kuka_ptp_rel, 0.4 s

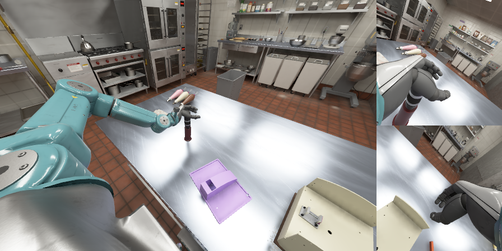R joints 59 16 -9 97 17 -106 11, 608 -261 245, 0 0 -100, 100 -1 0, 25, tips 15 27 124, 21 67 125, 4 67 125. L joints 100 74 -127 105 145 38 29, 602 387 182, 76 -58 -30, -61 -79 -2, 45, tips 15 -16 124, 21 -77 125, 4 -76 125. Torso joints 265. Base. Head 41 40. Camera 149 55 569, 58 50 -65, 65 -76 0

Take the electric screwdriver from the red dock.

R: PTP_REL {A1 0.34, A2 0.01, A3 0.04, A4 0.16, A5 0.06, A6 -0.38, A7 0.03}
R: GRIP(25.7)
L: PTP_REL {A1 -4.50, A2 -1.03, A3 2.50, A4 -1.68, A5 -1.95, A6 0.55, A7 1.70}
SET_torso({t1 -2.1})
